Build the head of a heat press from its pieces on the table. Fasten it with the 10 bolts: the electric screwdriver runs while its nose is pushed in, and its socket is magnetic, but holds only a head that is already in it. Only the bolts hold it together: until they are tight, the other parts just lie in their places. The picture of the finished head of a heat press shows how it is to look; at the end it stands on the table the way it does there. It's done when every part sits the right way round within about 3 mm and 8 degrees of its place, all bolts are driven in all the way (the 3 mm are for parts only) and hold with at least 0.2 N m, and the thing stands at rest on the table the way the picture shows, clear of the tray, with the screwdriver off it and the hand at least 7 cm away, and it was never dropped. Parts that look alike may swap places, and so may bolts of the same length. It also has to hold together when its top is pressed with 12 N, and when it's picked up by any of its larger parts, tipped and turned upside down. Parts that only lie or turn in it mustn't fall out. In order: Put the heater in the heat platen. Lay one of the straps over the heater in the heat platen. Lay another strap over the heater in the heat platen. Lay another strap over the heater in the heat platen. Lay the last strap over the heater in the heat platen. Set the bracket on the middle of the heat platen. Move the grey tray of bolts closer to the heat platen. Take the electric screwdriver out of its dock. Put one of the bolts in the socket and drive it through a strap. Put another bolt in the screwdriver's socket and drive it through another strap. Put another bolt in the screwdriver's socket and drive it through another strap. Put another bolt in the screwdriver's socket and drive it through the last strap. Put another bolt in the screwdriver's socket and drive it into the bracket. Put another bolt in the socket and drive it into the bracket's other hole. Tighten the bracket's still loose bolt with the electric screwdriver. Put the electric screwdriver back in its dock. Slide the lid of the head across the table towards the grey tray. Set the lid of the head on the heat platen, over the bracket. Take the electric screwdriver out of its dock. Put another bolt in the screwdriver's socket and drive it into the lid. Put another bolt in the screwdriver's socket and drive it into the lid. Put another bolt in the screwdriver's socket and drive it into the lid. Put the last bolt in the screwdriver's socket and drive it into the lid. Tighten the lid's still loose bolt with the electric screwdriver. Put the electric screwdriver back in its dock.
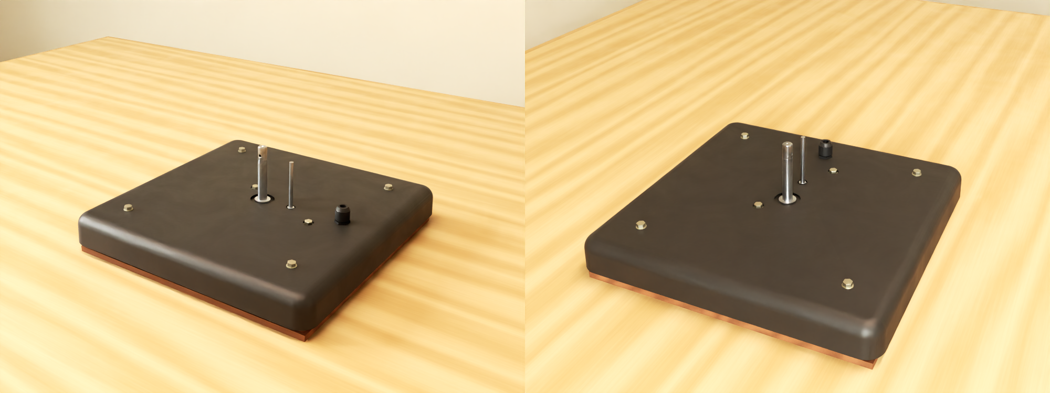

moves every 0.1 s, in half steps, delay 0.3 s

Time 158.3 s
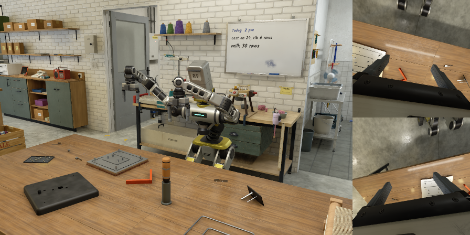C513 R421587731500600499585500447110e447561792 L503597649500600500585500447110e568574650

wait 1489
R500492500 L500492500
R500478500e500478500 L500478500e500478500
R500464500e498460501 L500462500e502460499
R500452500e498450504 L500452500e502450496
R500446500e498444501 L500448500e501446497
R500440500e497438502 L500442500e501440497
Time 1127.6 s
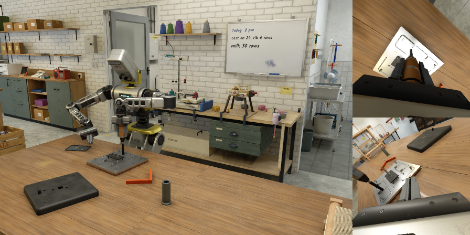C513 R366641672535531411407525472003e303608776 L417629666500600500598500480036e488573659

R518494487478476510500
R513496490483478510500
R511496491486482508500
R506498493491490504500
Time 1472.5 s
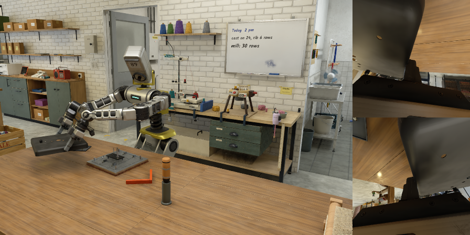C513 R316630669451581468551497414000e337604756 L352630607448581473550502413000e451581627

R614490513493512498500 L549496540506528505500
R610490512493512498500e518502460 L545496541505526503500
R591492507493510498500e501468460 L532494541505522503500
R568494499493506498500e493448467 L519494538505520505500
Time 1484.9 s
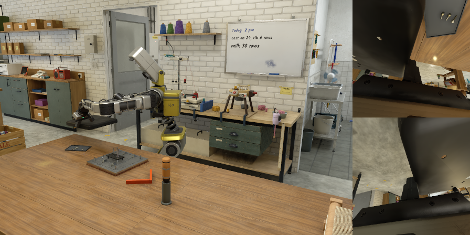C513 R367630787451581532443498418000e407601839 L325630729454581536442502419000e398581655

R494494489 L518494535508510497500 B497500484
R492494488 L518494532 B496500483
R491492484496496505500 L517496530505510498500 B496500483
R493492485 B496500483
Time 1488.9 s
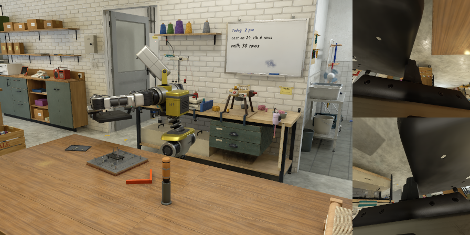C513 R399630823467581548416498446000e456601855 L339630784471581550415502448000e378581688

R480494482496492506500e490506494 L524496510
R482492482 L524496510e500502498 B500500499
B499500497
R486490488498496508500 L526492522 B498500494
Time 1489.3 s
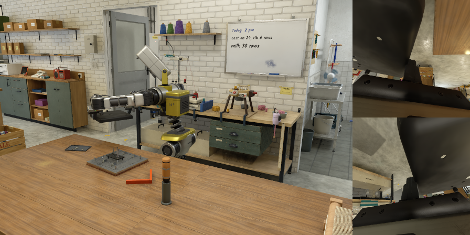C513 R400630823467581549415498447000e458601855 L339630785471581551415502448000e378581688

R490494492 L530496526 B498500492
R490494494 L530496528 B498500491
R490494492498496506500 L530496526 B498500490
R490492490498498506500 L528496526504510496500 B497500488
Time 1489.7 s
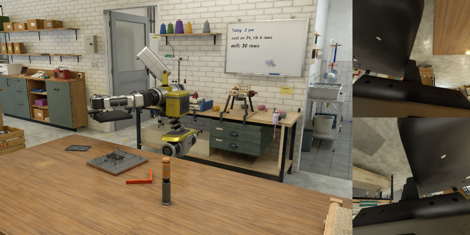C513 R400630823467581548416498447000e458601854 L339630785471581551414502449000e378581689

R490492492 L528496526 B497500486
R490494492 L531494525 B497500485
R488494492496496508500 L529496525 B497500485
R488492493 L529496523506510494500 B496500484
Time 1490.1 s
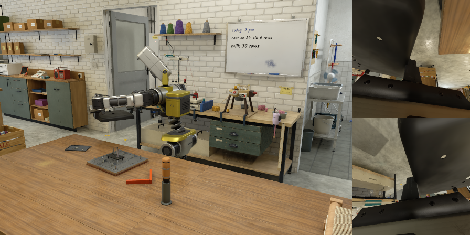C513 R405630826470581550413498450000e463601855 L342630791473581552412502452000e376581693

R487492491499496508500 L529494520 B496500483
L530494520504510496500 B496500483
B497500483
B497500484
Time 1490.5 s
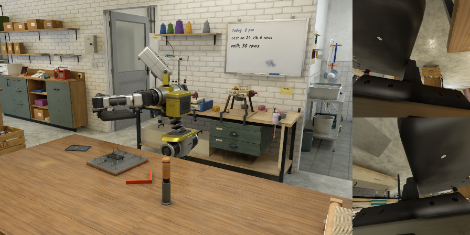C513 R410630830472581551411498454000e471602856 L346630798476581553410502456000e375581699

L528496515 B497500485
L528496513 B496500485
R482492488 L528496510 B497500486
R482492489 L528494510503506495500 B497500488
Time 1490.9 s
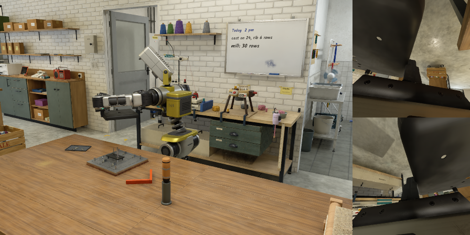C513 R416630833475581553409498460000e478602856 L350630805479581554408502462000e374581705

R480494487 L526496508 B498500489
R480494487 L527496505 B498500491
R479492487499494506500 L526496508505506493500 B498500493
R477492488499492506500 L525496505 B499500494
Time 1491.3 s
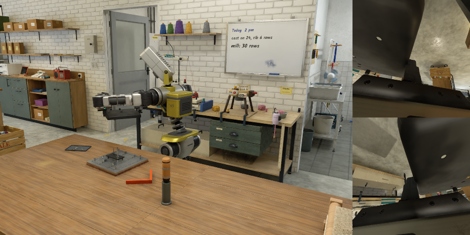C513 R421630836477581554407498464000e483602856 L354630810482581555406502466000e373581708

R477492486 L525494505503506495500
R477494486498494509500 L525496505503506495500 B500500498
R479494486498494509500 L525496505 B499500497
R484492489 L529494513 B498500494
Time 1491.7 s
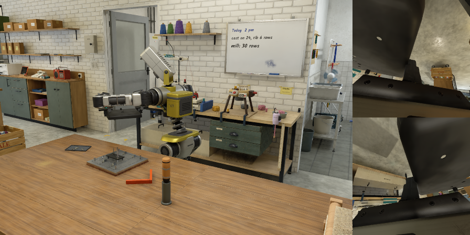C513 R423630836478581555406498465000e486601855 L356630812483581556406502467000e373581709

R489492494 L533494520 B497500490
R491492498499498506500 L536496525503510495500 B497500487
R493494497 L536496525 B497500486
L536496521 B497500487
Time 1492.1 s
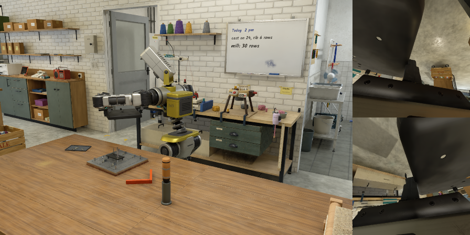C513 R423630836478581554406498466000e487602854 L356630812483581556406502467000e373581709

L532494513 B498500489
R481492488 L529494507 B499500493
R474492486498494509500 L523496502
R471492485500492508500 L522496496504506493500 B499500501
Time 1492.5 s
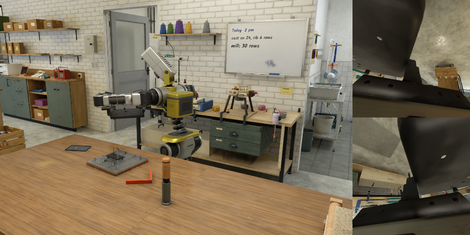C513 R430630839481581555404498471000e493602854 L361630819485581556404502472000e373581715

R473492484500492508500 L522494496 B498500502
R476492486 L525496500503506495500 B497500504
R478492487498492507500 L526496504503506495500 B495500505
R478492487 L526496504 B494500507
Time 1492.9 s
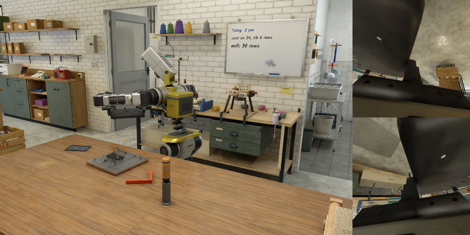C513 R430630839481581555404498471000e494602853 L361630819486581556404502473000e373581715

R478492487 L526494506505506495500 B494500508
R478494487 L526494506 B493500509
L527496508 B492500510
R483492488500494508500 L529494508 B491500511
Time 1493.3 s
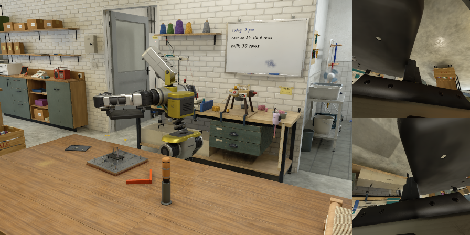C513 R428630835479581555405498467000e492602851 L360630812484581556405502470000e374581709

R481492488 L527494510503506495500 B490500511
L527496511 B490500512
R482494490497494507500 L529496510 B490500512
R482494489 L529496511 B490500512
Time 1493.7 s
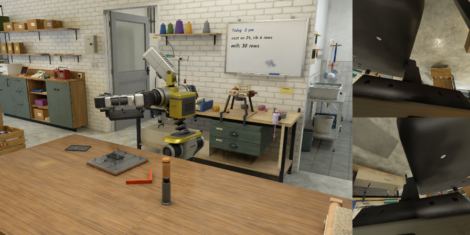C513 R427630830477581554407498464000e491602848 L360630805482581556406502466000e378581702

B490500512
R484492489 B490500512
B490500512
B491500511
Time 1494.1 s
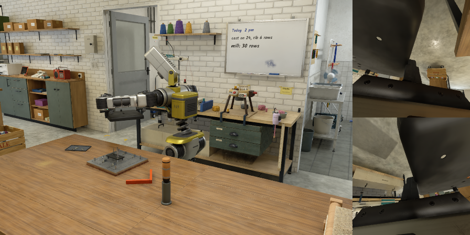C513 R427630824475581553408498460000e490602845 L361630796479581554408502462000e383581694

R486492490 L529494518 B492500510
L529496520 B492500509
R487494492 L531496520 B493500509
R489494491499496508500 L531496520505510495500 B494499507
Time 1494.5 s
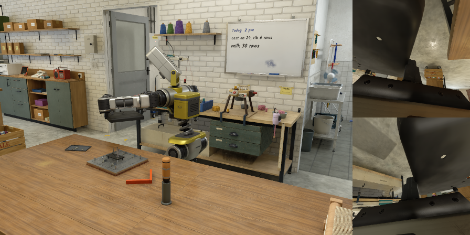C513 R427630818473581552410498457000e489602841 L362630787477581553409502458000e388581687

L531496523 B496500506
R489494493 L531494523 B497500504
R487492491497496506500 L529494523 B498500503
R489492493497498506500 L531496525504510496500
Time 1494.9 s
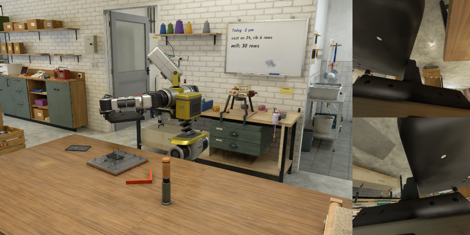C513 R428630815472581551411498455000e489602839 L364630783476581553410502457000e391581683

R487494491 L528494521 B495500506
R478494482499492506500 L523496506505506493500 B485500518
R466490465499488508500 L518492480506502495500 B472499533
R460488451499486508500 L513492461506498496500e509492459 B461498546
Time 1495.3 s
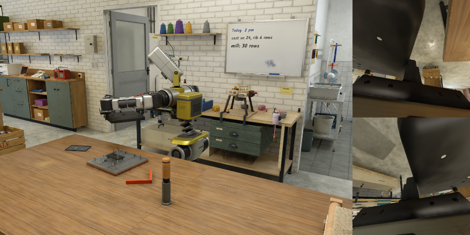C513 R429630814472581551411498455000e490602839 L364630782476581553410502456000e392581682

R457490448498484508500 L512494457506496496500 B452498557
R461492448496484508500 L514494462504498496500 B446497565
R470492451496486506500 L519494471504500496500 B443496569
R477492462497488506500 L523494488506502497500 B442496570
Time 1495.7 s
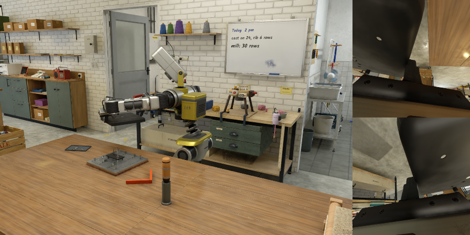C513 R427630800467581548416498446000e486602828 L367630762471581550415502448000e408581660

R484492471 L521494507507504497500 B444497568
R489492482494494507500 L518496524 B448497564
R493492494494496507500 L516496541505510497500 B455497555
R496492507494500506500e503494516 L513496559505514497500 B464498544
